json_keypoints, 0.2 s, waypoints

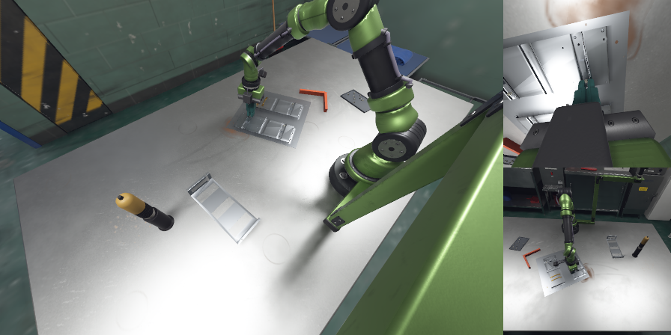R 480 62 28, 0 1 -100, 89 45 0, 5. Camera 31 455 531, 39 -35 -85, -66 -75 0
{"arm": {"points": [480.2, 60.9, 147.8, 468.7, 56.5, 27.7, 490.9, 67.7, 27.8]}}

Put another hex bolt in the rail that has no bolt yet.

{"arm": {"points": [480.1, 60.9, 146.8, 463.7, 54.2, 26.8, 495.8, 70.1, 26.9]}}
